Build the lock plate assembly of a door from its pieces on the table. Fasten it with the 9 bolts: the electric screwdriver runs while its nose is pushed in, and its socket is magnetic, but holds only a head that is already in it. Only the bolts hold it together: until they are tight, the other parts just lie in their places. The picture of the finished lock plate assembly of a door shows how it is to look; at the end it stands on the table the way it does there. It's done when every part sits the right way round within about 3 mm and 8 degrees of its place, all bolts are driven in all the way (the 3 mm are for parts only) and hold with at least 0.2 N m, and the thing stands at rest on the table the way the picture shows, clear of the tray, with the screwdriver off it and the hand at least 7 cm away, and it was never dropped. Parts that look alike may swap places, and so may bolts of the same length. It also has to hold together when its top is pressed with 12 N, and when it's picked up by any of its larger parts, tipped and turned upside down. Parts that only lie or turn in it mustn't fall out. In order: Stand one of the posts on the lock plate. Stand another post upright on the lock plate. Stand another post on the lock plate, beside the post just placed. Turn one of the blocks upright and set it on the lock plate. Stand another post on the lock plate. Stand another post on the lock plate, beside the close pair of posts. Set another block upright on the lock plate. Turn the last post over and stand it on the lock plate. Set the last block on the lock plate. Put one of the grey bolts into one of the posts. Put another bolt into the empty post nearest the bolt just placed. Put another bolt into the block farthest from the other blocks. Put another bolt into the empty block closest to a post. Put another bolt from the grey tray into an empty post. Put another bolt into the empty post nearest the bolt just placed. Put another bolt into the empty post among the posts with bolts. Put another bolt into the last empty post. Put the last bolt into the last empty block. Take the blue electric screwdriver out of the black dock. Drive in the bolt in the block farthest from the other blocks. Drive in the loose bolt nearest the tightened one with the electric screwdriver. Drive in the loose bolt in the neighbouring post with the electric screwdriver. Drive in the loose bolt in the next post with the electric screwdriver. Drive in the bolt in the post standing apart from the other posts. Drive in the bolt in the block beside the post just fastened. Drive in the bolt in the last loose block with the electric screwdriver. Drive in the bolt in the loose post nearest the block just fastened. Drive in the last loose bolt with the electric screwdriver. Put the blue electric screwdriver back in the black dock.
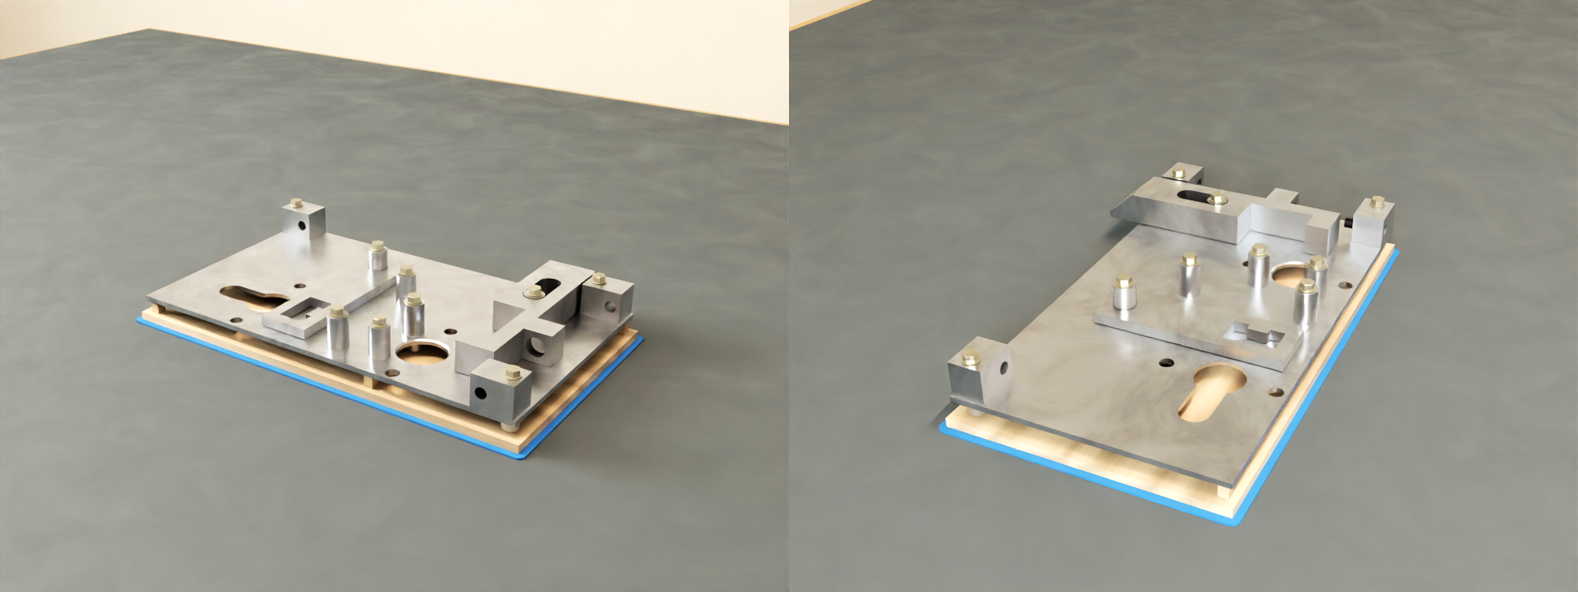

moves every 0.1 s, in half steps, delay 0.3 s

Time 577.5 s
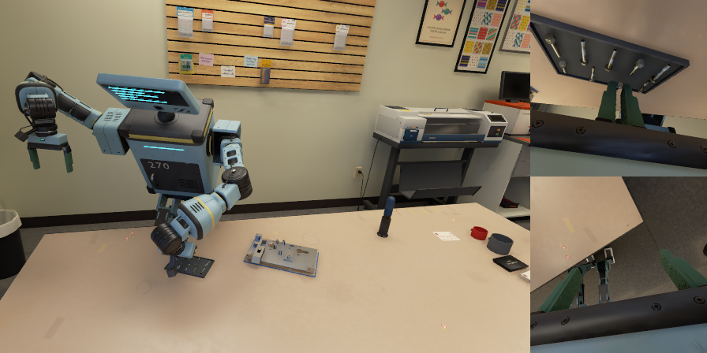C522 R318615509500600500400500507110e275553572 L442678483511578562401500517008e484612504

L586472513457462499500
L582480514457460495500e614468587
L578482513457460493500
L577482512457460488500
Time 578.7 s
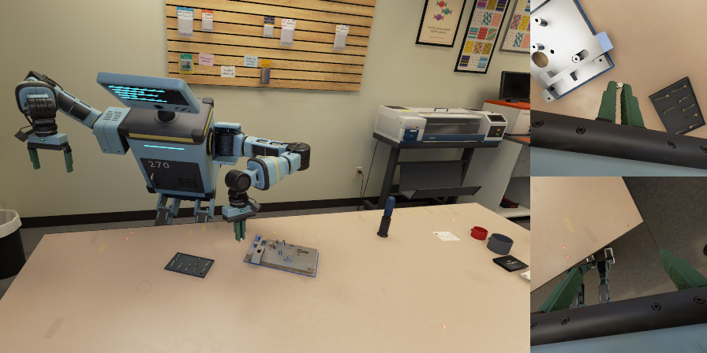C522 R319615509500600500400500507110e275553572 L491661489512598484419500441008e541599550

L586508519473462463500
L580514515479466467500
L569522513486472473500
L548524510491482482500
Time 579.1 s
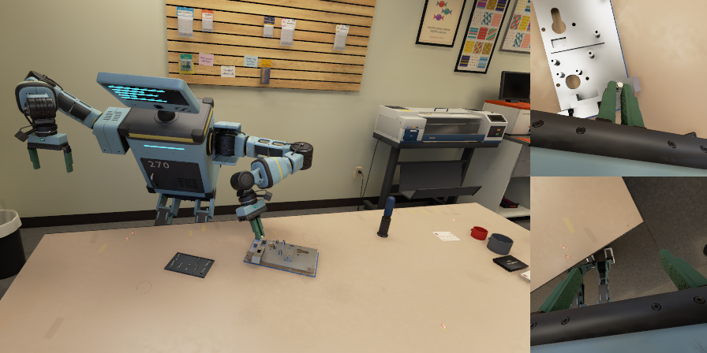C522 R319615509500600500400500507110e275553572 L509661493541586469440500420008e544602560

L528524507496492491500
L512516504
hold
hold
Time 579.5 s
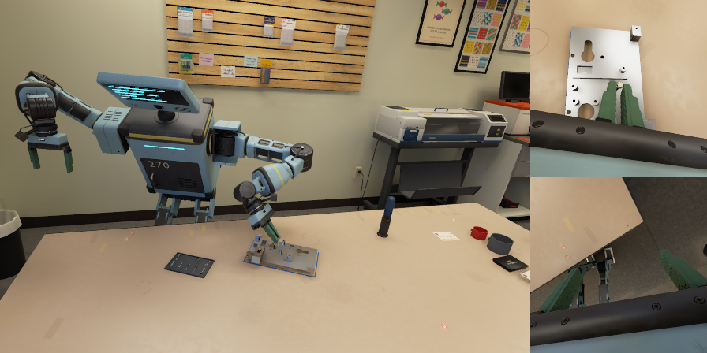C522 R319615509500600500400500507110e275553572 L524665496563572470458499409008e545604561

hold
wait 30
L501500497496500501500
L505500496489500506500
L505502496490500508500
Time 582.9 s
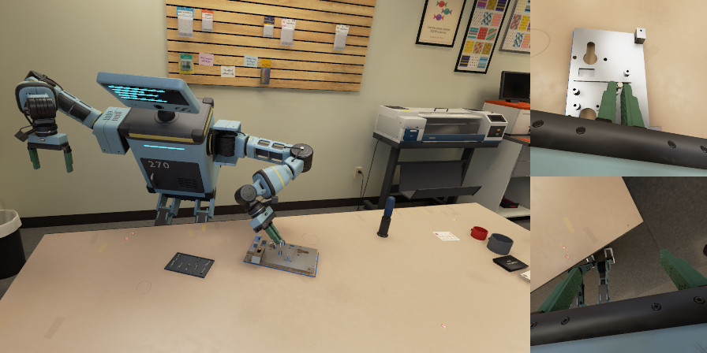C522 R319615509500600500400500507110e275553572 L525667496564571471459500409008e545605561

L501506497493500505500
L501508497
L502508499
L500506500
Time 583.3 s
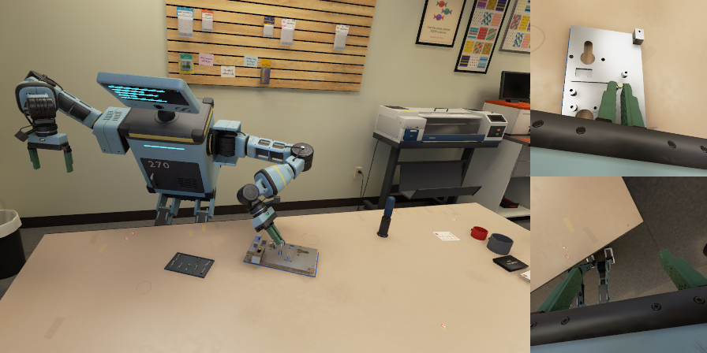C522 R319615509500600500400500507110e275553572 L526668496561572467459493409008e546604564

L498504501
L498504501
L500504500
hold
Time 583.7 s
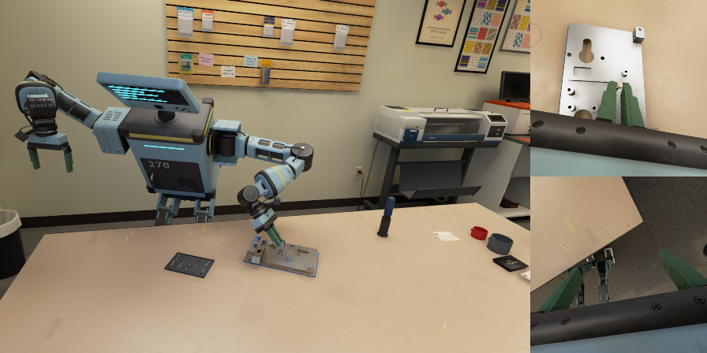C522 R319615509500600500400500507110e275553572 L526669495561572466459492409008e546605564

L500502500
hold
hold
hold
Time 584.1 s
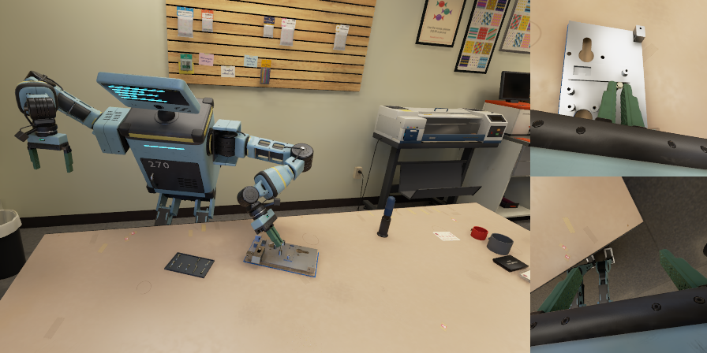C522 R319615509500600500400500507110e275553572 L526670495561572466459492409008e545605564

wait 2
L500502500
L501504502
L501504502
L500504500
L500508500
L500512500
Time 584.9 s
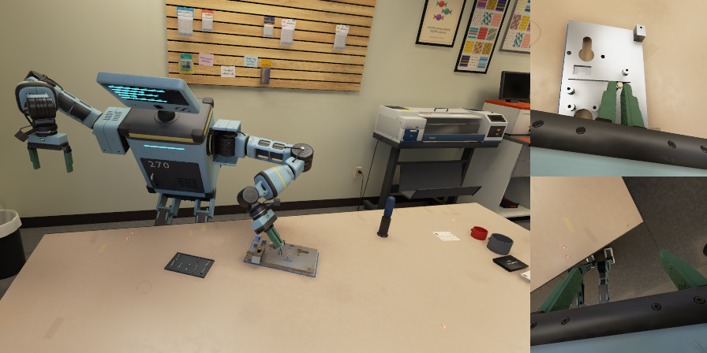C522 R319615509500600500400500507110e275553572 L526670496561572466459492409008e545605564

L500512500
L502512499
L502510499
L501508502
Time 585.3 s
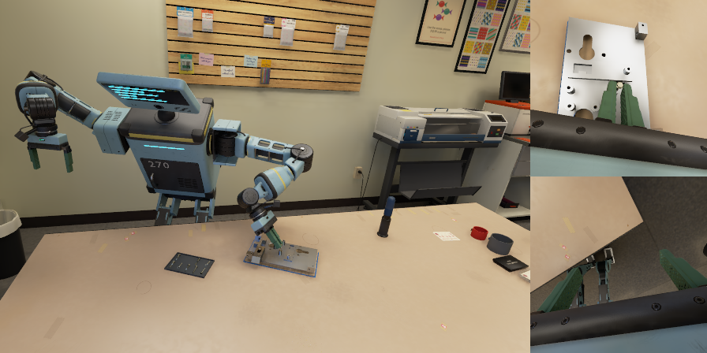C522 R319615509500600500400500507110e275553572 L526672496561572466459492409008e545605563

L499508503
hold
L500502500
hold
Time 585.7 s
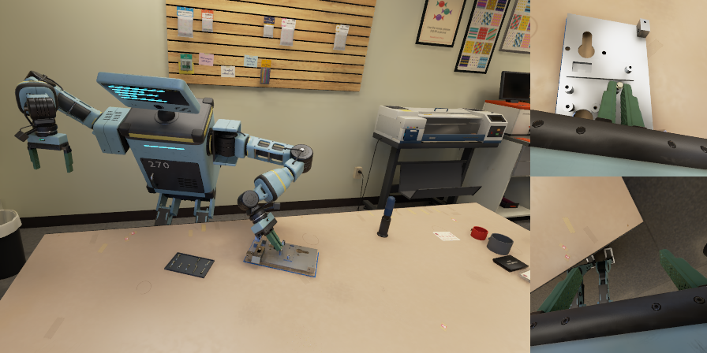C522 R319615509500600500400500507110e275553572 L526674496561571466459492409008e545606563

hold
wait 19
L500500500500500500504
hold
hold
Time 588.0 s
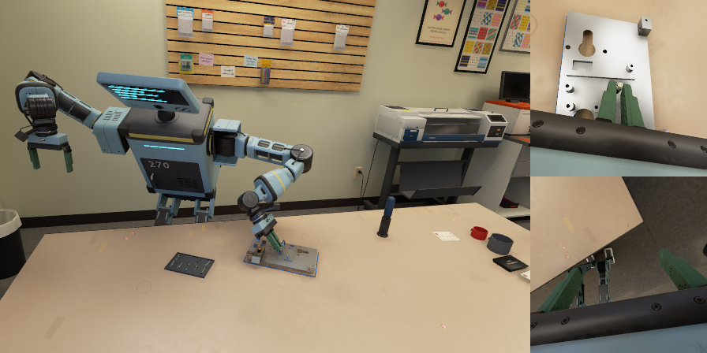C522 R319615509500600500400500507110e275553572 L526675496561572466459492409008e545606563

hold
L500496500
L500484500
L493472498501498504500
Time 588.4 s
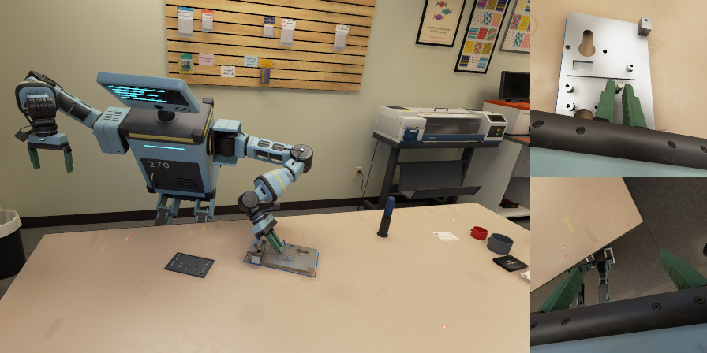C522 R319615509500600500400500507110e275553572 L526675496561572466459492409012e545606563

L478462493505492507500
L461460487508480514513
L442468481509468524500
L430478479511458534500
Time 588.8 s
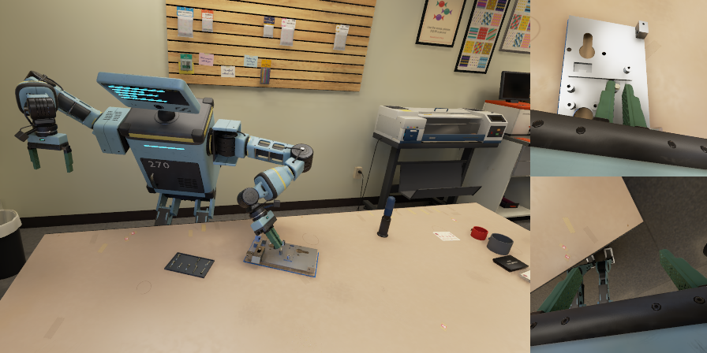C522 R319615509500600500400500507110e275553572 L525671496560573468460492408012e545605563

L428486478510454539500
L426492481506454538500e474488448
Re500500500 L427496483502456540500
L427500483498456541500e486496473
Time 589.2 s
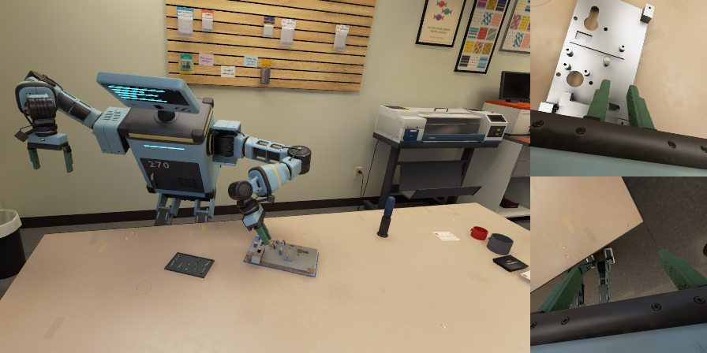C522 R319615509500600500400500507110e275553572 L512664492550586487486493401025e541603552

L430502484496454540500
L430496479491454540500
L431502481489456538500
L433504480484456536500
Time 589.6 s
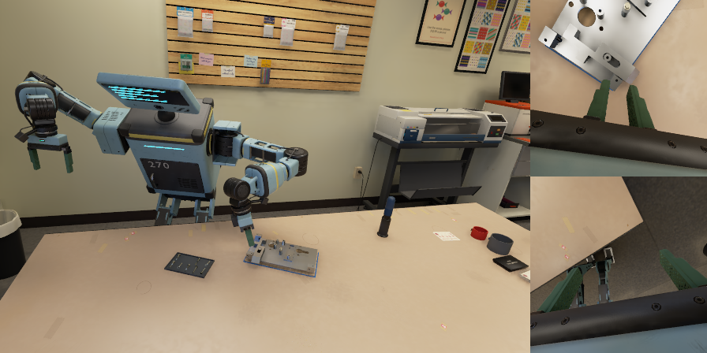C522 R319615509500600500400500507110e275553572 L497664488524597501522495402025e537602543

L432506483479456536500
L432508485477454534500
L432508483476454533500
L428508478473456530500
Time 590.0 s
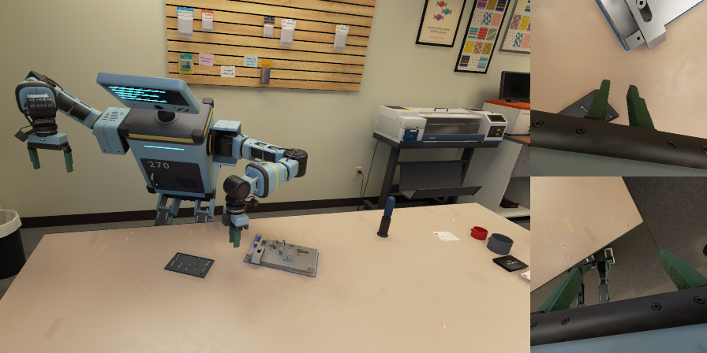C522 R319615509500600500400500507110e275553572 L481664483497600494554497416025e536603542

L425510477469456526500e495512493
L424514479466456523500
L421520478465456520500
L423528478466460517500
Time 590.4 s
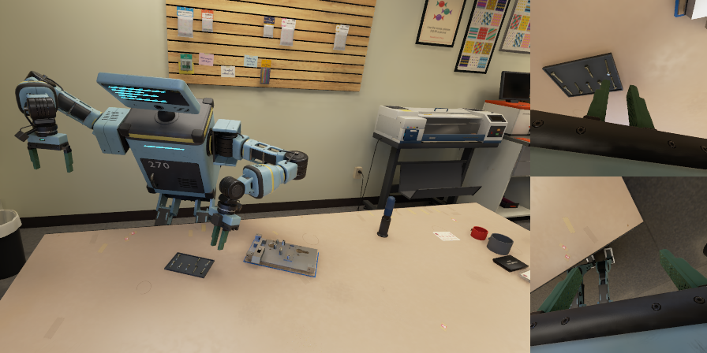C522 R319615509500600500400500507110e275553572 L466666479480594471579499439025e537606544

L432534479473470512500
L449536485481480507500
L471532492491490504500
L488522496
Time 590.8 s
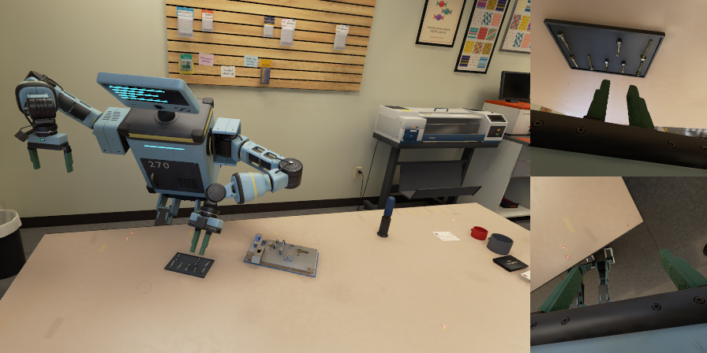C522 R319615509500600500400500507110e275553572 L450671474480580444594500466025e532613537

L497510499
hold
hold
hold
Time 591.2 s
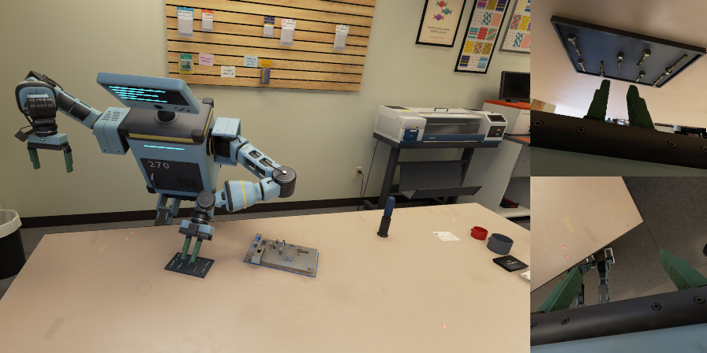C522 R319615509500600500400500507110e275553572 L444676473482576438596500472025e526621532

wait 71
L501498502
L500492506500498500500
L500488513
L500494528500494500500e503496503
L501500538500492500500
L502508529
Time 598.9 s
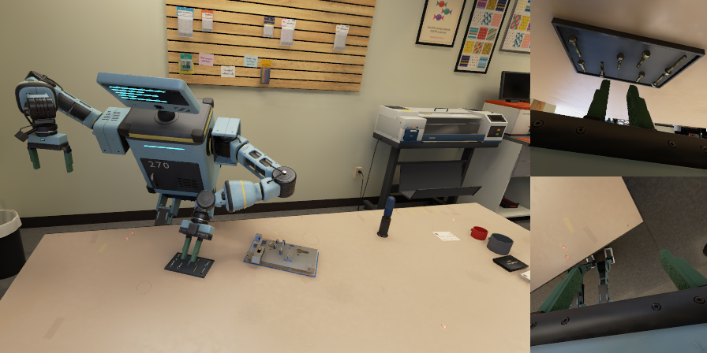C522 R319615509500600500400500507110e275553572 L444676473482576438596500473025e526621532

L501514515500498500500
L500510504
hold
hold
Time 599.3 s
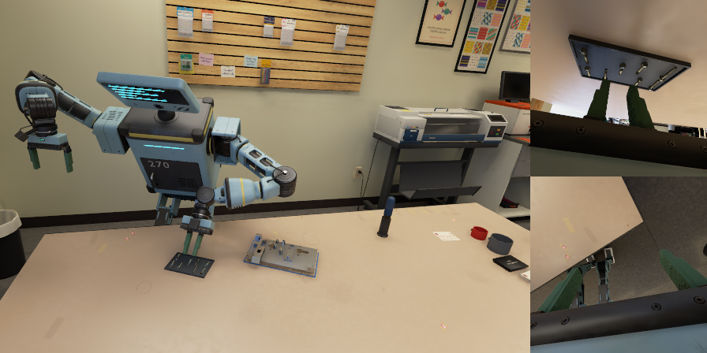C522 R319615509500600500400500507110e275552572 L445675480485576437597500476025e527621533

hold
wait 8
L500500500500500500490
L500504500500498500500
L501510502500494500500
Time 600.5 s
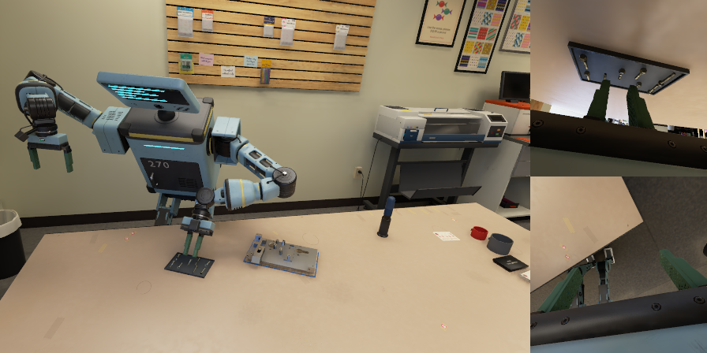C522 R319615509500600500400500507110e275552572 L444677480485576437597500477025e527622533

L501512502
L499512503
L498512501
L500510500
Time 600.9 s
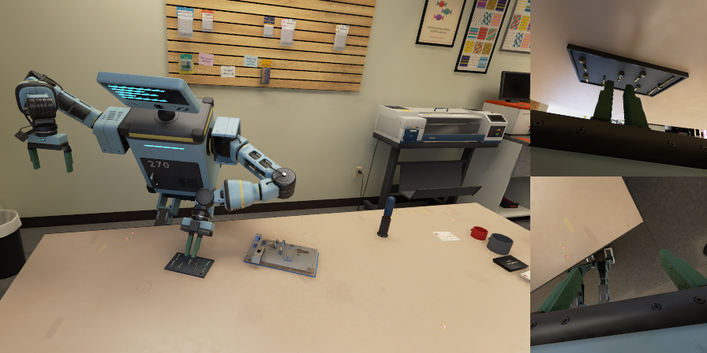C522 R319615509500600500400500507110e275552572 L445678480486576437598500479015e526623533

L500508500
L500506500
L500504500
L500504500
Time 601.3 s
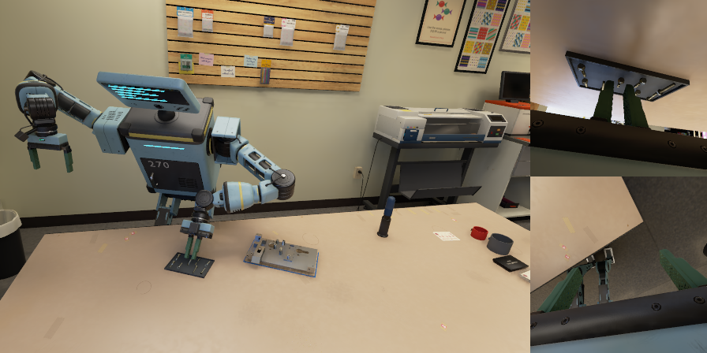C522 R319615509500600500400500507110e275552572 L444680481486576437598500479015e526624533

hold
L503504501
L503504501
L502504499
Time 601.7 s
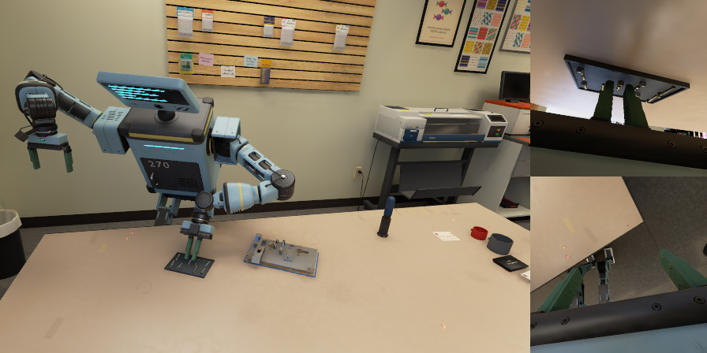C522 R319615509500600500400500507110e275552572 L444681481486576437598500479015e526625533

L500504500
hold
L500500500
hold
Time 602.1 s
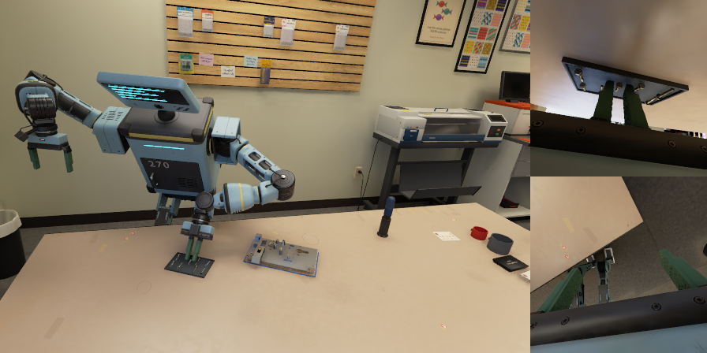C522 R319615509500600500400500507110e275552572 L445682480486576437598500479015e526625533

hold
hold
hold
hold
L500500500500500500491
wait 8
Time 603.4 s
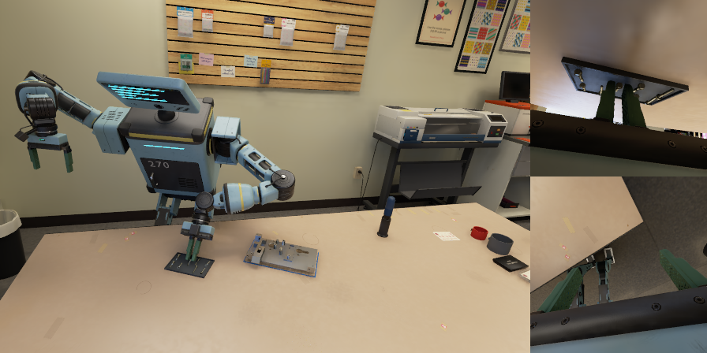C522 R319615509500600500400500507110e275552572 L445682481486576437598500479009e526625533

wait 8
L500498500
L500488500
L504474499
L515458499504504499500
L530448501511512496500
L554452507522524492500
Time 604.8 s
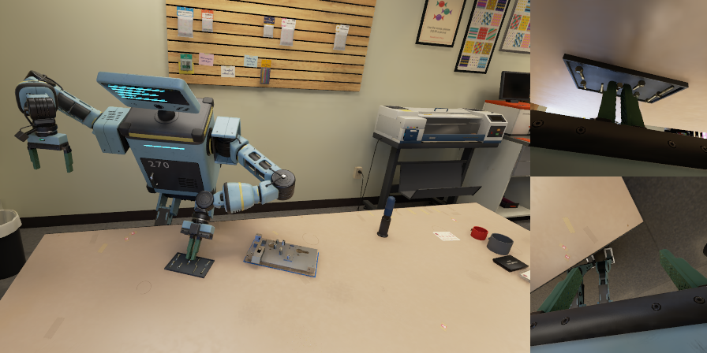C522 R319615509500600500400500507110e275552572 L445680481486576437598500479008e526625533

L573460511532536488500
L577468512536542487500
L576476508537544484500
L576482503535544480500
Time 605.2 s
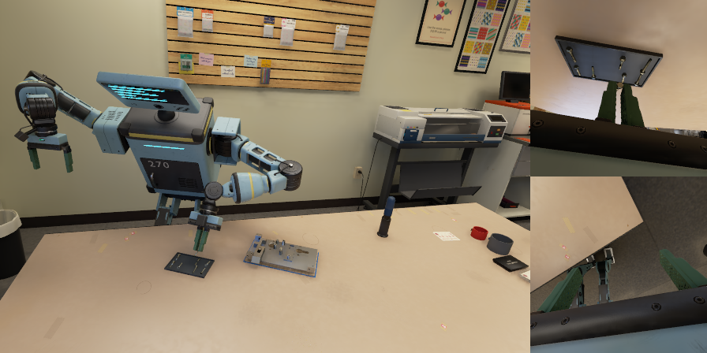C522 R319615509500600500400500507110e275552572 L454670481483584448594498467008e532616538

L576484503534544477500
L577484507533544473500e496478489
L579486511529546470500
L579490511526546467500
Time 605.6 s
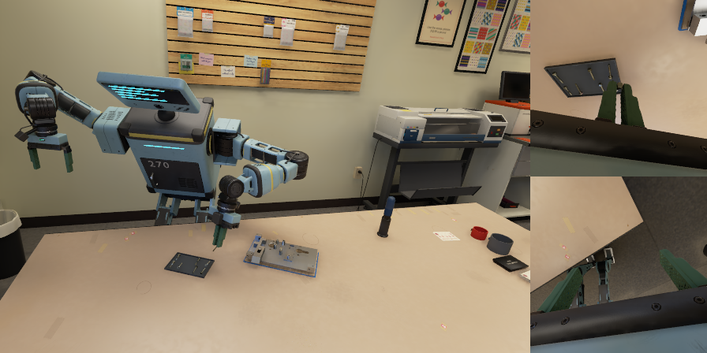C522 R319615509500600500400500507110e275552572 L470665483483596477579499438008e538607545

L578494509523544466500
L581496504520544463500
L582498501518544461500
L581498504515544460500
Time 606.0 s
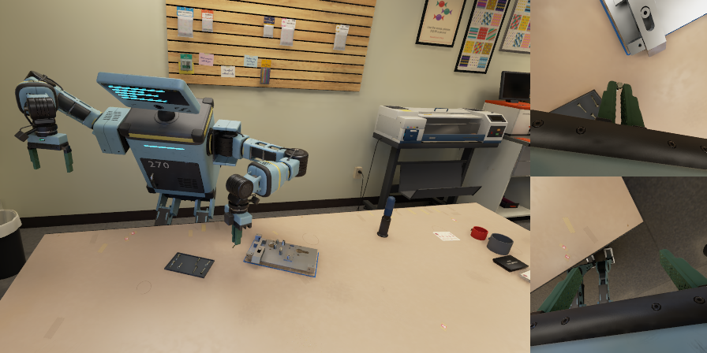C522 R319615509500600500400500507110e275553572 L487663485502600501554500416008e537603543

L582498508510544458500e501492504
L580500508507544457500
L579502506503544458500
L581508506502544459500
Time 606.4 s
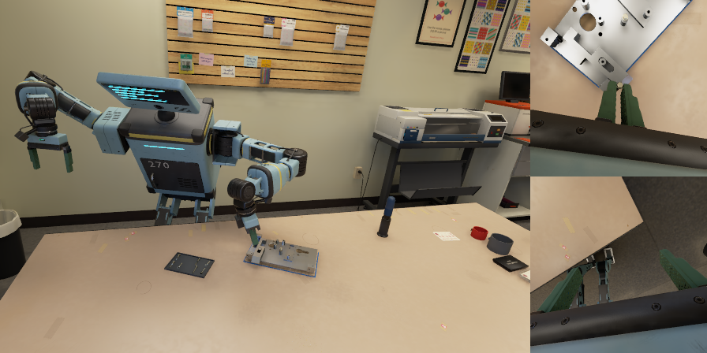C522 R319615509500600500400500507110e275553572 L504662486530595508524500403008e536603541

L583510505498542460500
L573516507496534467500
L560520505495526476500
L539520502497514486500
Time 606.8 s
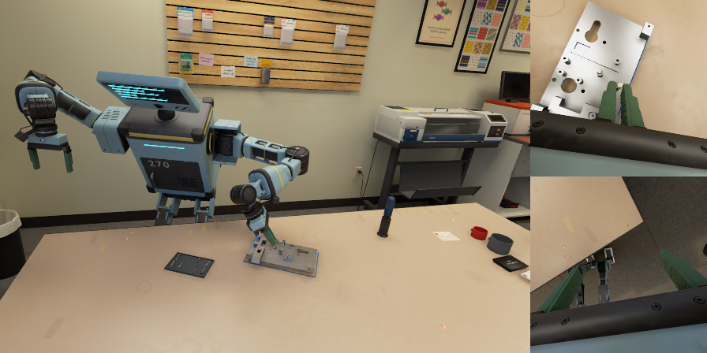C522 R319615509500600500400500507110e275552572 L522663488559581495491500400008e539602546

L522520500
hold
L503504501500500500500
hold
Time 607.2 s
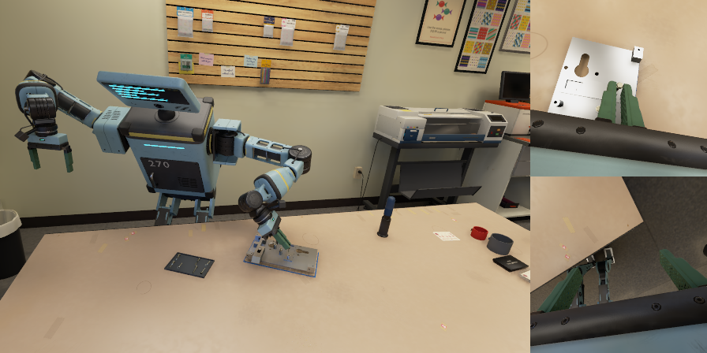C522 R319615509500600500400500507110e275552572 L533667489568571483475500403008e542604554

hold
hold
hold
hold
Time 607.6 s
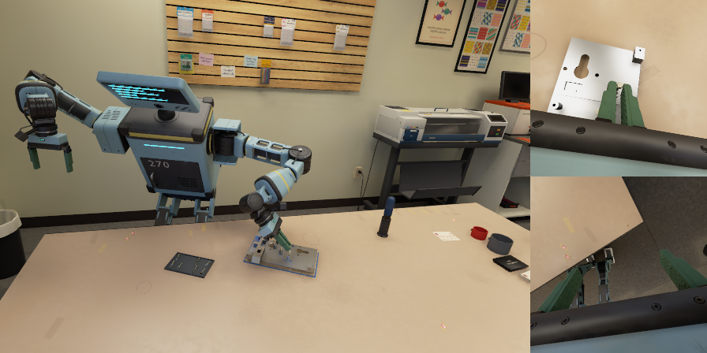C522 R319615509500600500400500507110e275552572 L534668489568571483476500403008e542605555

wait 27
L499504498497500503500
L499508498494500507500
L499508498
hold
L497502499
L498502501
hold
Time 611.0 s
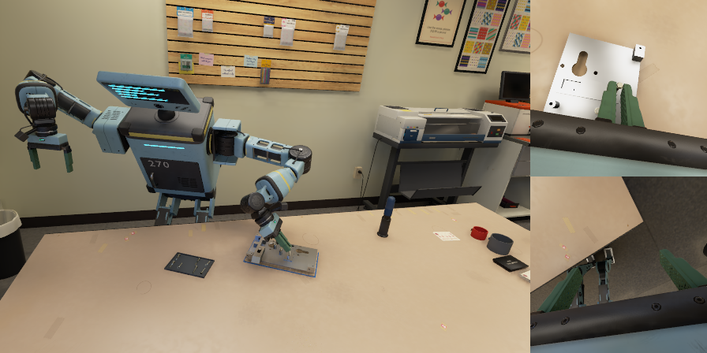C522 R319615509500600500400500507110e275552572 L534669488566572481476497403008e543605556

hold
hold
hold
hold
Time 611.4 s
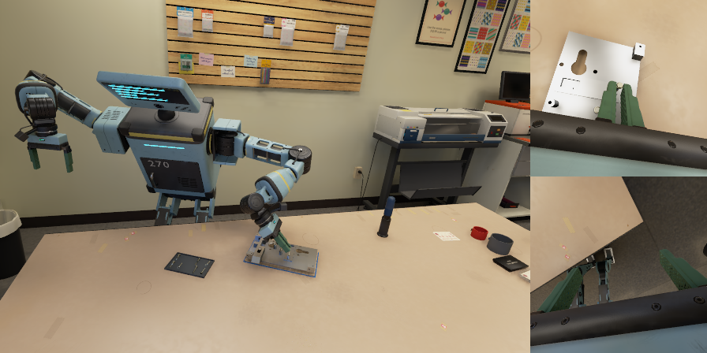C522 R319615509500600500400500507110e275552572 L533669488566572481476497403008e543605555

hold
L501502502
L503504501
hold
L500502500
hold
L500504500
L500508500
